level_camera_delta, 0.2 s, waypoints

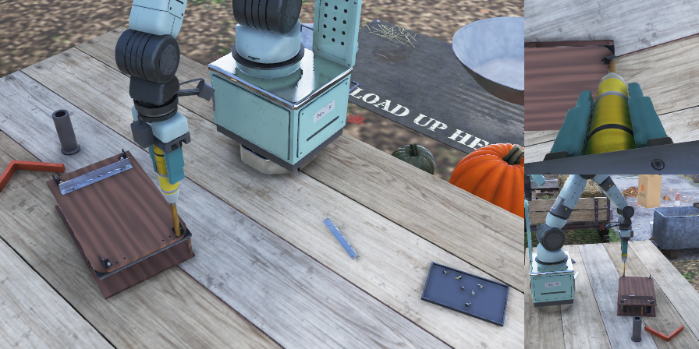R -172 631 740, 2 100 -1, 68 -2 -73, 35. Camera 871, -1 66 75, 100 1 0

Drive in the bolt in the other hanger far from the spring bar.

R499503502501500501466
